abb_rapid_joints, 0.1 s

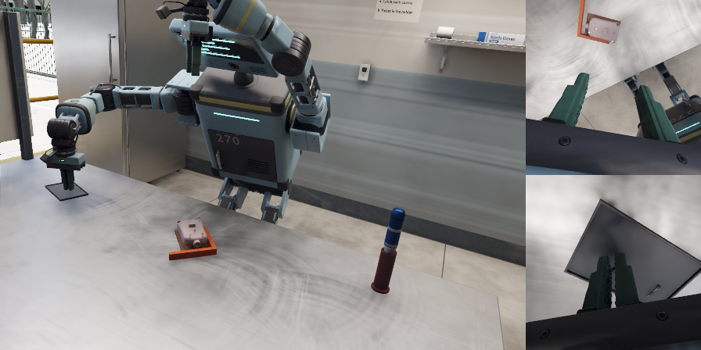R joints 98 81 -79 100 -96 82 1, 436 -506 32, -4 -1 -100, 32 -95 0, 6. L joints 163 -2 -90 48 126 -115 -170, 478 -10 492, 0 0 -100, -76 -66 0, 53. Torso joints 357. Base. Camera 1410 498 603, -90 -28 -35, -33 94 10
T_ROB_R: MoveAbsJ [97.6,80.9,-79.1,100.3,-95.5,81.8,1.2], vmax, fine, tool0;
T_ROB_R: g_MoveTo 6.1;
T_ROB_L: MoveAbsJ [163.4,-2.2,-90.3,48.4,125.6,-115.1,-170.2], vmax, fine, tool0;
T_ROB_L: g_MoveTo 52.7;
Set_torso [356.9];
Set_base [0.0,0.0,0.0];

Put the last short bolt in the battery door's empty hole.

T_ROB_R: MoveAbsJ [99.2,80.7,-77.1,101.9,-93.1,83.7,0.1], vmax, fine, tool0;
T_ROB_R: g_MoveTo 0.3;
Set_base [-0.1,0.2,0.0];
